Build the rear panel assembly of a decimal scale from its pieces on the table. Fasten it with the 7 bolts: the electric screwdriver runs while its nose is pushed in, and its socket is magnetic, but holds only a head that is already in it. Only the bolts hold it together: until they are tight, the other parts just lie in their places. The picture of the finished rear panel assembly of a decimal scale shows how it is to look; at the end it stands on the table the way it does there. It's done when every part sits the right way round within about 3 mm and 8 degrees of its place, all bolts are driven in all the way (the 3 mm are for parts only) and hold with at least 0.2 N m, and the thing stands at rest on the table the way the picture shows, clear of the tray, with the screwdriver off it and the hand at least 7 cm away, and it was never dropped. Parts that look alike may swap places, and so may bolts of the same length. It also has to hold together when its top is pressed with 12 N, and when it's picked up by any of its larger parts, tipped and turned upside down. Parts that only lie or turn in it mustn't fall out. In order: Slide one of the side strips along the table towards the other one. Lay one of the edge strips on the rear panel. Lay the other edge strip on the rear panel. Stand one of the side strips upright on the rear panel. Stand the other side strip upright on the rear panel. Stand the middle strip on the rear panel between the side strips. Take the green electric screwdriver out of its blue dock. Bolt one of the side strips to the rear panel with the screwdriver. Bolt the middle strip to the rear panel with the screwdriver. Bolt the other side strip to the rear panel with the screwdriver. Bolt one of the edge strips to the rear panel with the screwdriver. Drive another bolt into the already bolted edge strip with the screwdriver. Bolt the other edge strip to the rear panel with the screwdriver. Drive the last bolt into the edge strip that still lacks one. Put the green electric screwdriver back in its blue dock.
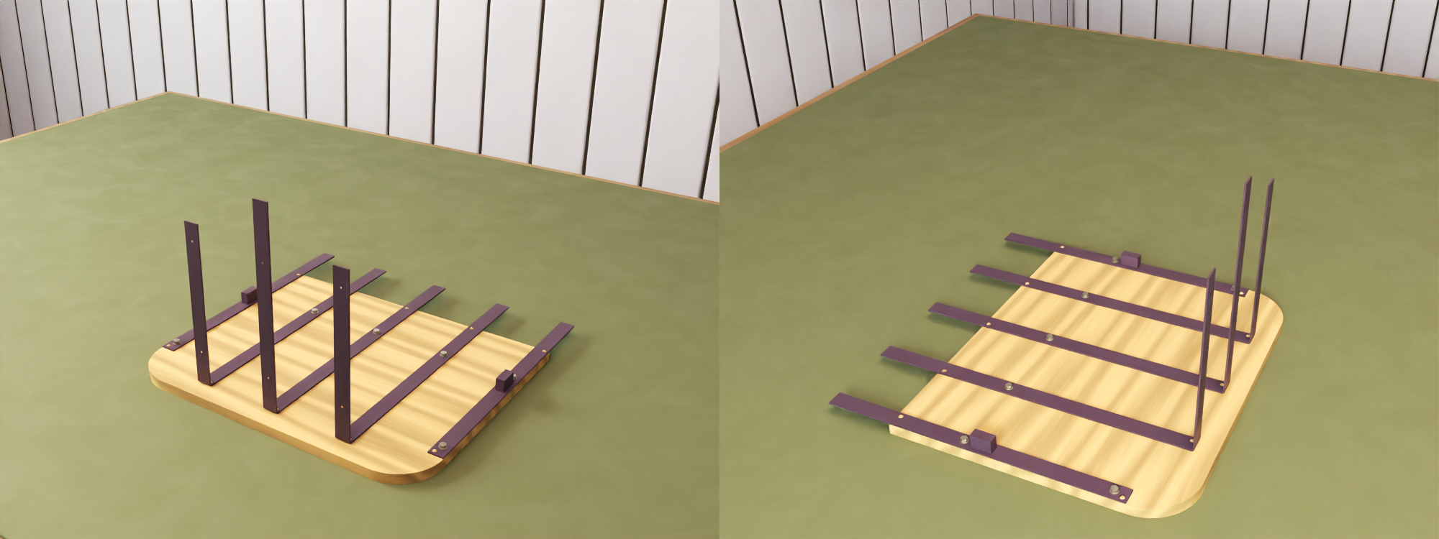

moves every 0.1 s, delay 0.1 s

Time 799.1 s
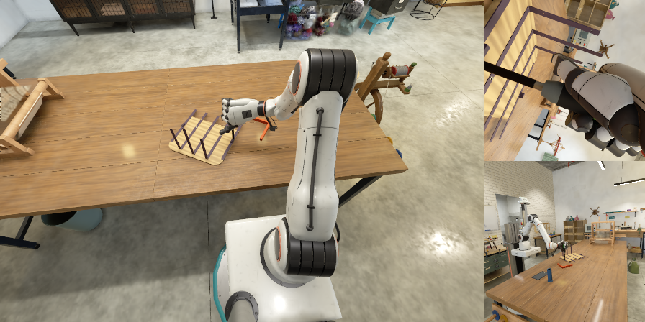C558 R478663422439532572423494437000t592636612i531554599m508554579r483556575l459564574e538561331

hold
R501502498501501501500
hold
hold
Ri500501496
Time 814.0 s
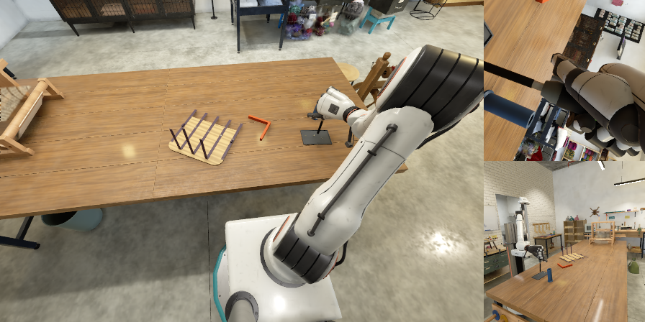C558 R610657427546535582412506547000t592636612i531552594m508553579r483556574l459564574e568550308

R509513500499504498500
R502512500
R499507500
hold
hold
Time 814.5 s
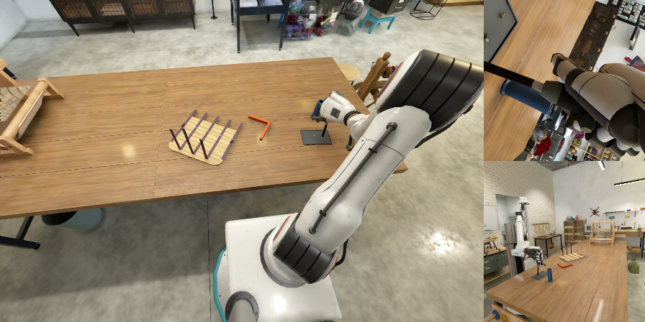C558 R614663427550535579414509551000t592636612i531552594m508553579r483556574l459564574e569553310

hold
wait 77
R498499498
R498500497
R498501497
R499501498
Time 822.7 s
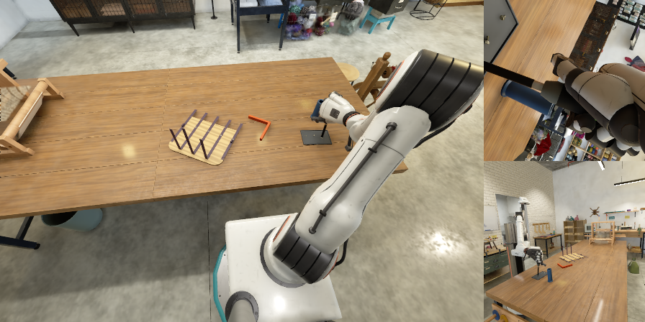C558 R613663427550535579414509551000t592636612i531552594m508553579r483556574l459564574e569553310

R499502499
R499502499
R499501499
R499500500499498501500
R498500502500494501500
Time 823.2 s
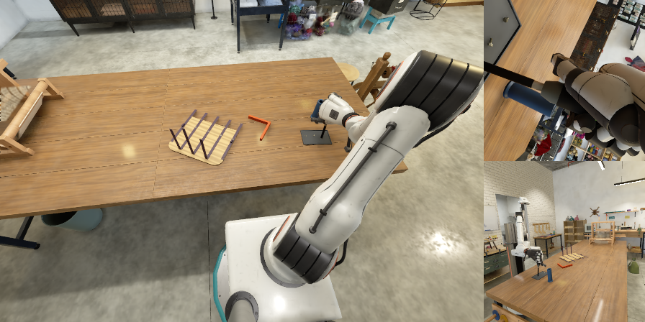C558 R613665427549535579414509550000t592636612i531552594m508553578r483556574l459564574e570554311

R497500505500490500500i500501497
R496500506500486500500
R495500507500483500500
R495500507501482501500
R495500507501481501500
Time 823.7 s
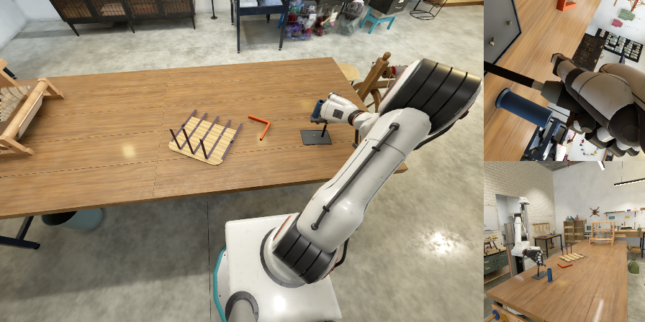C558 R610665431528535589404509526000t592636612i531552594m508553578r483556574l459564574e576559314

R494500506500481500500
R494500505500481500500
R494499504501481501500
R495499504501481501500
R495500504501481500500
